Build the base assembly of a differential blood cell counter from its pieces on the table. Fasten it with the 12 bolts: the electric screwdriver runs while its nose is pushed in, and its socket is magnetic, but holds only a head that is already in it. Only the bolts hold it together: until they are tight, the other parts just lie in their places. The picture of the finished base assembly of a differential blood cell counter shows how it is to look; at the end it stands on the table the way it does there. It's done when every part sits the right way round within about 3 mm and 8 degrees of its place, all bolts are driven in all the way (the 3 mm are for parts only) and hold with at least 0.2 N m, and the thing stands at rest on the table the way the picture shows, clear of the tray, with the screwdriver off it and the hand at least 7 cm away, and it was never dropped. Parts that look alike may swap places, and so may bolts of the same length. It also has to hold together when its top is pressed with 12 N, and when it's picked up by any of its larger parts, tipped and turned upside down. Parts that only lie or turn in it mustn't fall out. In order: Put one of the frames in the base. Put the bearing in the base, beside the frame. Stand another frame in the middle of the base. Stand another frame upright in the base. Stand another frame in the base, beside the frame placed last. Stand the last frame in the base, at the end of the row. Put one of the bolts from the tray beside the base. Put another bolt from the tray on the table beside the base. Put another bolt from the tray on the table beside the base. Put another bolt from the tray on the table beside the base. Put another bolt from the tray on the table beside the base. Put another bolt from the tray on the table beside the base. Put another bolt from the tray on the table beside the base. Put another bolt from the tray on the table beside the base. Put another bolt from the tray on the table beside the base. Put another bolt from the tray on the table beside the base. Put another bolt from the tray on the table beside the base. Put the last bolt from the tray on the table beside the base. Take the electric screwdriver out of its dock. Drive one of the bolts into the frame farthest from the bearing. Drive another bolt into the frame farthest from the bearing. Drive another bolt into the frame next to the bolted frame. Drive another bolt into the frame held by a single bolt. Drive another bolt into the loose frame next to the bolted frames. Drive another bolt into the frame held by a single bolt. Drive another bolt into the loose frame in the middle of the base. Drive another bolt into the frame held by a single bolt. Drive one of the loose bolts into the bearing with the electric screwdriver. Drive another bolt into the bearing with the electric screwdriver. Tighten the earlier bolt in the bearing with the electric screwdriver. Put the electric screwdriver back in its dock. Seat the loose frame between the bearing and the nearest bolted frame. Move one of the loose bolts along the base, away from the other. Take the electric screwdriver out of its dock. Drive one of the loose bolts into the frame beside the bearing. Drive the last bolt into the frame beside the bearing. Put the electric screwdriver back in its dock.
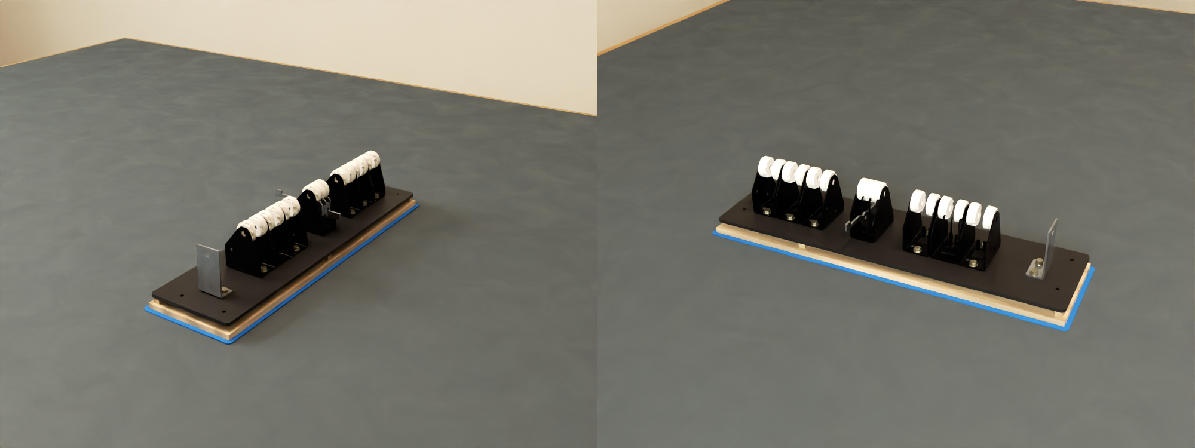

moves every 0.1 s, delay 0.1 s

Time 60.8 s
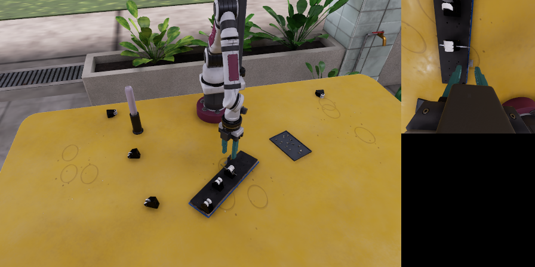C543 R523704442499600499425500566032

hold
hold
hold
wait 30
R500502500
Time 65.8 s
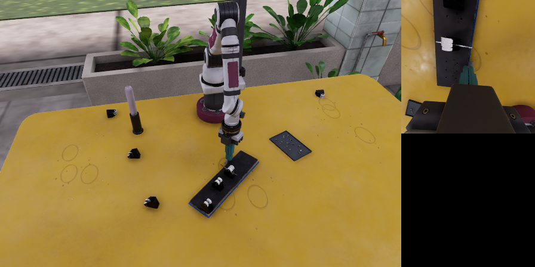C543 R523710443499600500421499561000

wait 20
R500498500
R499494500
R499490499
R500487499
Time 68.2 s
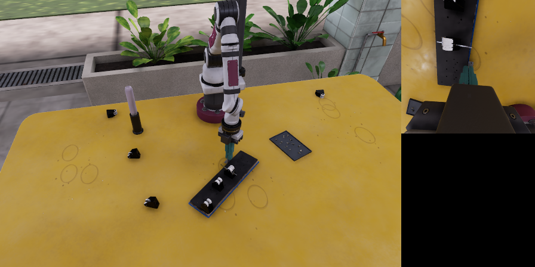C543 R523708443499600500421499561000

R499483494500505500500
R496478484500515500500
R492477474500526500500
R489478466500535500500
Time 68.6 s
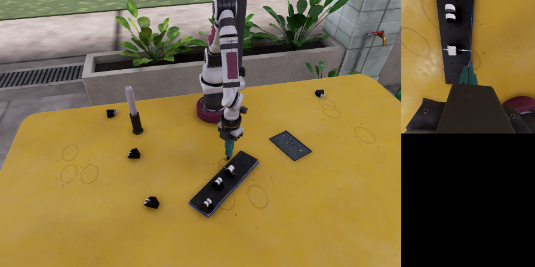C543 R521698437499600500436500577000

R486481461500540500500
R484485458499542500500
R481489457499543500500
R478492458499542500500
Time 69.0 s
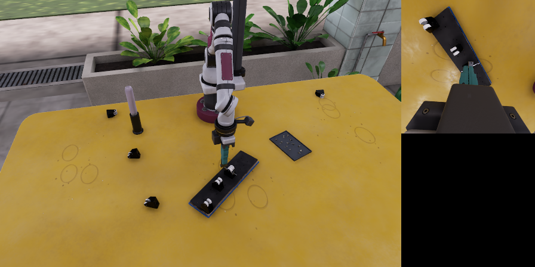C543 R516692421499600501485499599000

R475494458499542501500
R473497459499542501500
R474509464498537501500
R478526472498529501500
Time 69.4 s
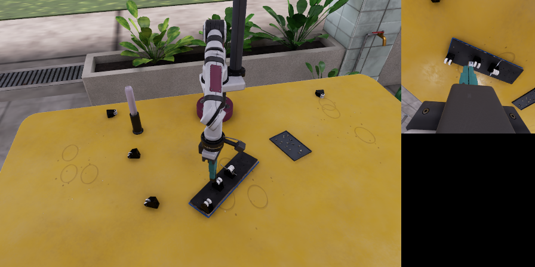C543 R505690404500600502546498589000

R486534482498519500500
R495533492498508500500
R500523498
R501511500
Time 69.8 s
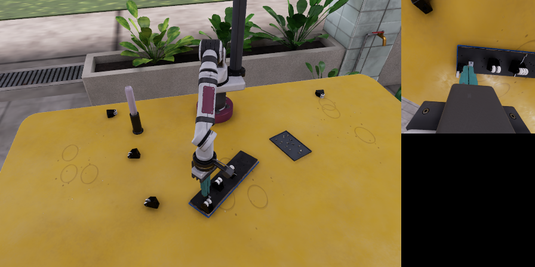C543 R500703398500600501566499575000

hold
hold
hold
hold
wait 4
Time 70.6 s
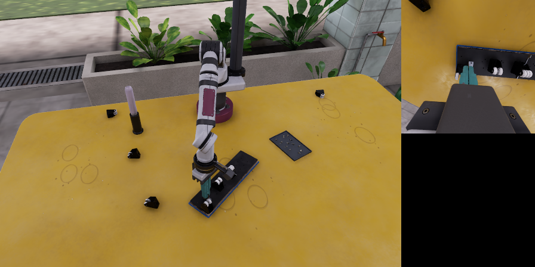C543 R500704398500600500565500576000

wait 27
R497502499
R495504498
R496504499
R498503499
R499502499
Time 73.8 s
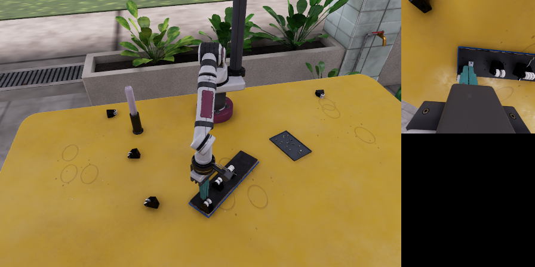C543 R499705397500600500565500576000

R499502499
hold
R499501500
hold
hold
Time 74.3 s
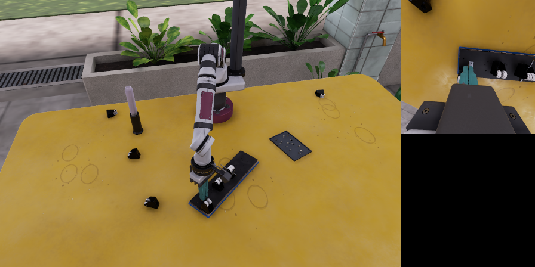C543 R498706397500600500565500576000

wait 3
R500501500500500501514
R500501500500500501511
hold
hold
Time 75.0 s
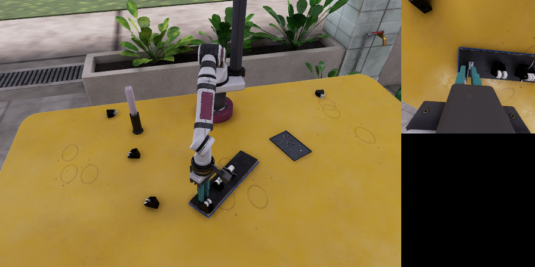C543 R498706397499600500565500576014

R500497500
R500491499
R500487499
R501485499
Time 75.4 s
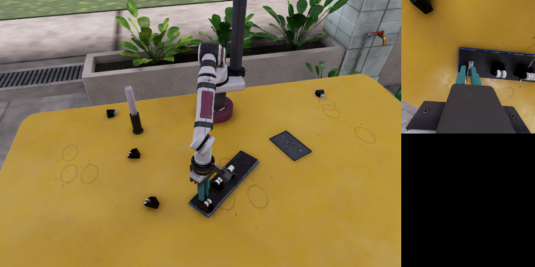C543 R498705397499600500565501576011

R501488500
R500494500
hold
hold
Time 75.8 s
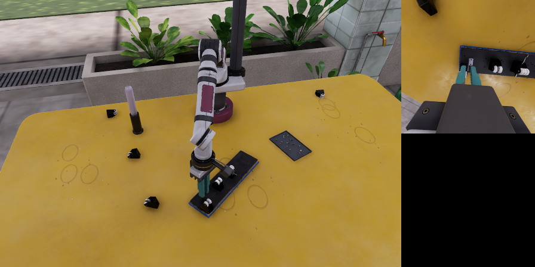C543 R499700396499600500565501576011

hold
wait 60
R498500501501501500500
R487498502503504499500
R473495503505508497531
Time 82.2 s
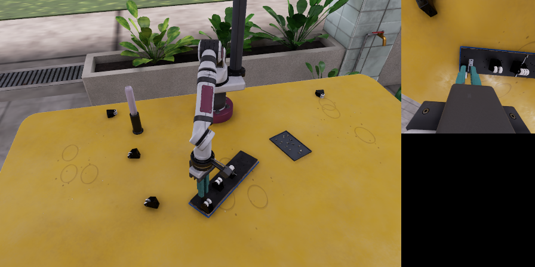C543 R497700397499600501566499575011

R462492508508512496500
R456491512510514496500
R453490514510515496500
R452490515508516496500
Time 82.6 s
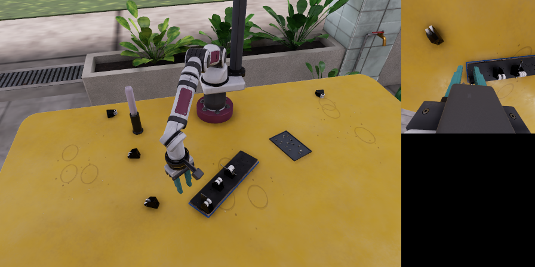C543 R478695401508599514580485558041

R452493518505516496500
R453495521503516497500
R453495524501516498500
R453495526500516499500
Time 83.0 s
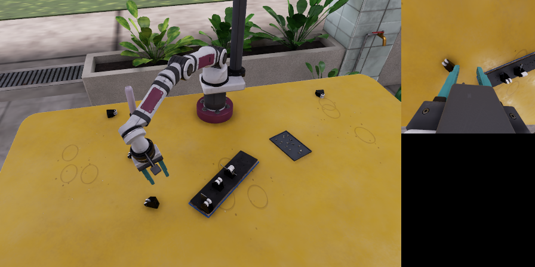C543 R460693409517597516590478539042

R454496528498517500500
R456498531497517500500
R457500533497517501500
R457501534496516502500
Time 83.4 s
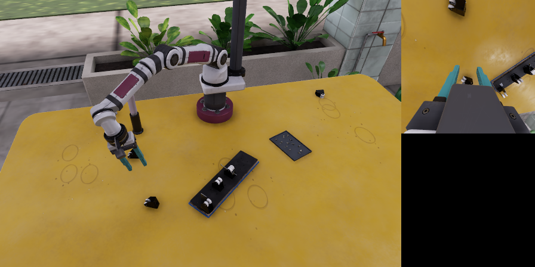C543 R438691423521597506597478512042

R460502536495516502500
R463502539495517502500
R466499540496517502500
R468497541496517503500
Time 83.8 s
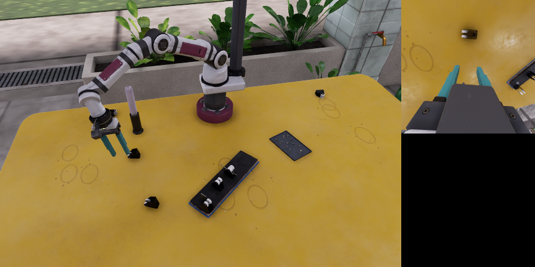C543 R423692437520598495598480492042

R471497542495517503500
R473498543495517503500
R473500544496517503500
R474501546496517504500
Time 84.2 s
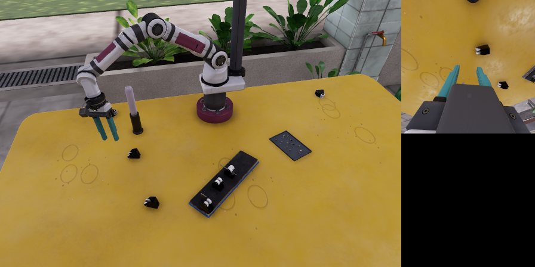C543 R410691456513598482593482468042

R477501547495517505500
R480501548494517506500
R484502549494518507500
R486503548494518508500
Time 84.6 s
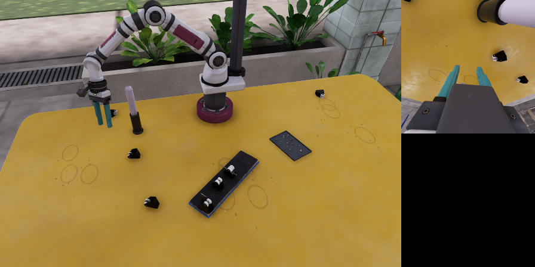C543 R400692476499596471583484446042

R486505549493518511500
R486507549493517512500
R490508542494515512500
R493508533495513512500
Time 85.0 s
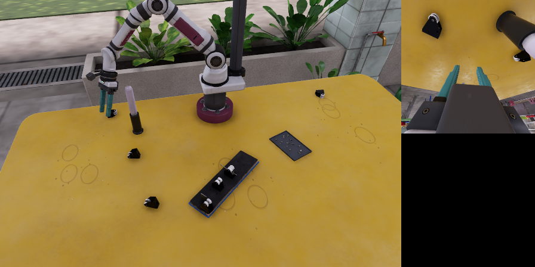C543 R393694497476590463567488427042

R495507527496510511500
R497507524497509510500
R497507523497509510500
R497507522497509510500
